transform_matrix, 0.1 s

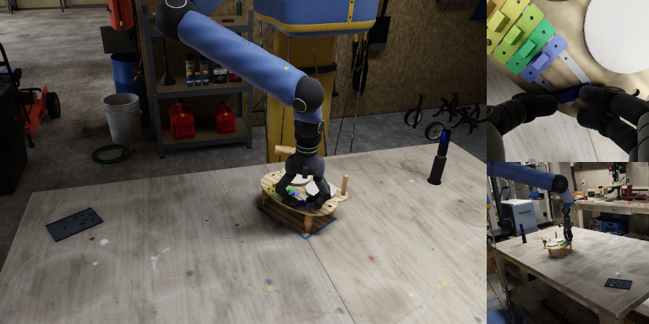R 714 -312 97, 0 0 -100, 36 93 0, 22, tips 0 -23 159, 15 22 161, -15 22 160. Base. Camera 1607 -702 793, -84 20 -50, 23 97 0
matrix: -0.933 0.360 0.003 0.714 0.360 0.933 -0.001 -0.312 -0.003 0.001 -1.000 0.097; gripper: 0.022; thumb: 0.000 -0.023 0.159; index: 0.015 0.022 0.161; middle: -0.015 0.022 0.160
base: 0.000 0.000 0.000

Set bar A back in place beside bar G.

matrix: -0.933 0.360 0.003 0.714 0.360 0.933 0.000 -0.312 -0.003 0.001 -1.000 0.097; gripper: 0.012; thumb: 0.000 -0.018 0.159; index: 0.015 0.016 0.161; middle: -0.015 0.017 0.160
